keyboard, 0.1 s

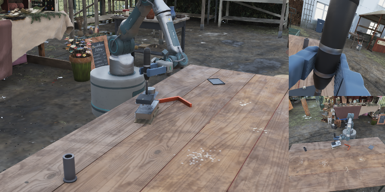R -4 468 1613, -73 3 -68, -68 1 73, 30. Base. Camera 703, 0 34 94, 100 -1 0

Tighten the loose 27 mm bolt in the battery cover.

> x30
